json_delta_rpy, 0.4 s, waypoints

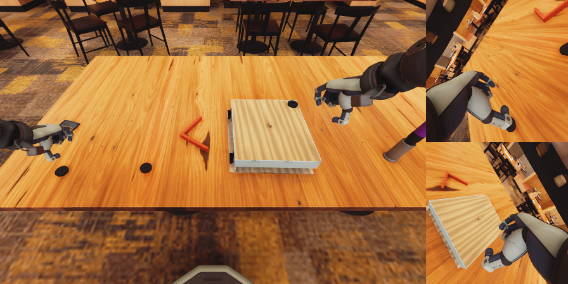R 472 -270 262, 0 0 -100, 97 26 0, 32, tips 12 9 91, 13 70 91, 5 37 62, -8 34 56. L 467 433 129, 0 0 -100, -100 9 0, 31, tips 13 -9 91, 13 -69 91, 5 -37 62, -8 -34 55. Base. Head 0 50. Camera 130 1 564, 64 0 -77, 0 -100 0

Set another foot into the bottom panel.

{"right": {"position": {"x": 0.1, "y": 0.3, "z": 0.3}, "rotation": {"roll": 0.1, "pitch": 0.0, "yaw": 0.1}, "thumb": {"thumb_x": 0.3, "thumb_y": -0.6, "thumb_z": 0.0}, "index": {"index_x": -0.1, "index_y": -0.2, "index_z": 0.0}, "middle": {"middle_x": 0.0, "middle_y": 0.0, "middle_z": -0.5}, "ring": {"ring_x": 0.0, "ring_y": 0.0, "ring_z": 0.1}}, "left": {"position": {"x": -1.5, "y": 89.8, "z": -99.8}, "rotation": {"roll": 0.0, "pitch": 0.0, "yaw": 5.2}, "thumb": {"thumb_x": -0.8, "thumb_y": 0.4, "thumb_z": -0.3}, "index": {"index_x": -0.5, "index_y": 0.5, "index_z": 0.0}, "middle": {"middle_x": 0.0, "middle_y": -0.1, "middle_z": -0.6}, "ring": {"ring_x": 0.0, "ring_y": 0.0, "ring_z": 0.1}}, "base": {"forward": 0.1, "left": -0.1, "turn_left": 0.0}}
